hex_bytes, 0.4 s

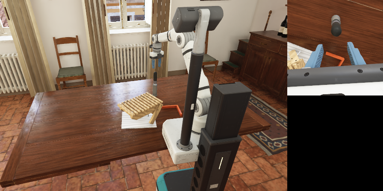R 104 585 1481, 0 100 0, 82 0 57, 52. Base. Camera 874, 0 50 86, 100 0 0

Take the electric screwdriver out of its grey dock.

8D68377C380580473C875800800800
